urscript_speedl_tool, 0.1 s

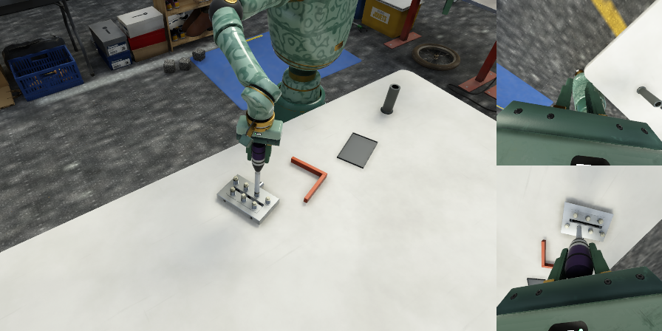R 29 716 686, -1 100 0, -98 -1 20, 37. L 785 644 1426, 0 100 1, -41 1 -91, 24. Base. Camera 911, 0 74 67, 100 0 0

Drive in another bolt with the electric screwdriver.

speedl(in_tool([0.001, 0.003, 0.006, 0.00, 0.00, 0.00]), a=5) # right
rq_move(192) # right
speedl(in_tool([0.000, 0.000, 0.000, 0.00, 0.00, 0.00]), a=5) # left
rq_move(199) # left
set_base([0.000, 0.000, 0.00])
